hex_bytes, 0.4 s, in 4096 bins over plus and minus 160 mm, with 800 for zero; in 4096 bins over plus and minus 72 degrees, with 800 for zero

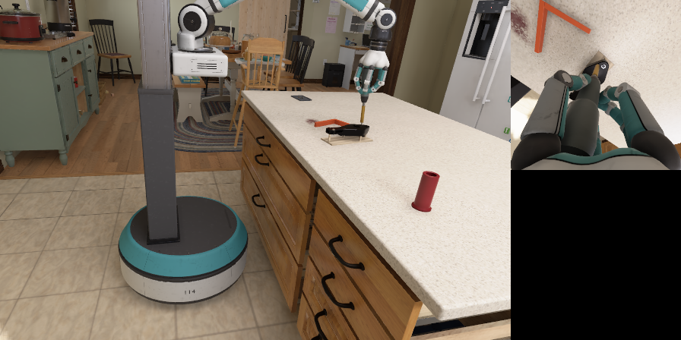R 446 237 1309, -3 100 0, 18 0 -98, 24, tips 0 -26 148, 5 9 135, -5 14 138, -15 11 144, -23 2 145. Base. Camera 1184, 3 41 91, 100 -6 0

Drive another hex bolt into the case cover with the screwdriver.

8037FF836800800800F2080080B7F37F88067F180080080081481B80C800800800800800800
